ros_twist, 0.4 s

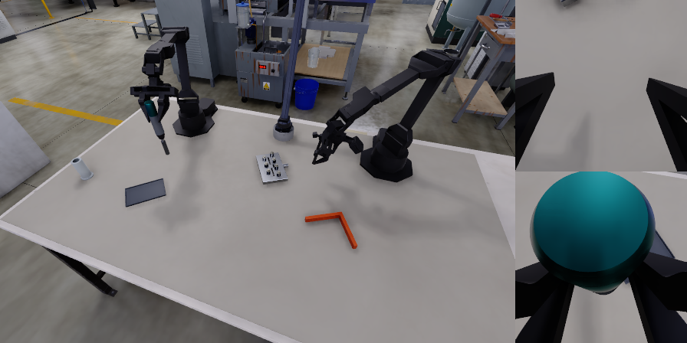R 421 -343 285, 64 20 -74, 29 -96 0, 31. L 238 192 113, 1 -32 -95, -100 0 -1, 66. Camera 967 231 738, -66 -25 -71, -34 94 -2

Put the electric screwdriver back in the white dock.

right_twist: {linear: {x: 0.044, y: -0.136, z: 0.009}, angular: {x: 0.00, y: 0.01, z: -0.27}}
right_gripper: {position: 0.026}
left_twist: {linear: {x: 0.000, y: 0.000, z: 0.000}, angular: {x: 0.00, y: 0.00, z: 0.00}}
left_gripper: {position: 0.066}
